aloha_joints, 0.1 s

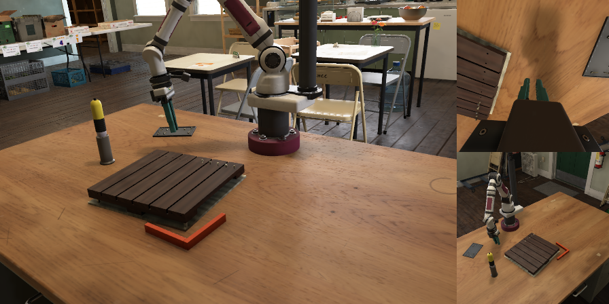R joints 54 29 115 -9 52 -9, 203 -253 88, -4 15 -99, -88 -48 -3, 13. Camera 1049 673 506, -71 -59 -38, -62 78 -7
[0.934, 0.505, 2.013, -0.160, 0.901, -0.161, 0.16]

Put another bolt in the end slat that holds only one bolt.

[0.963, 0.580, 1.903, -0.261, 1.027, -0.332, 0.16]
